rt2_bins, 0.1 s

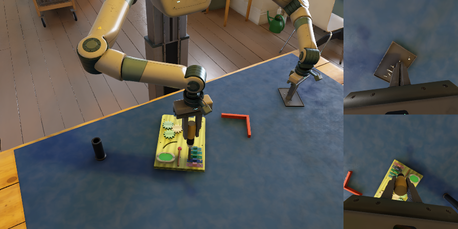R 609 -274 942, 0 0 -100, -20 -98 0, 34. L 505 397 776, -8 -2 -100, 22 -98 1, 2. Base. Camera 1206 -673 1736, -64 34 -69, 47 88 0

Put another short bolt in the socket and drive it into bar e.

0 128 128 127 128 128 128 254 128 128 128 128 128 128 255 128 128 128
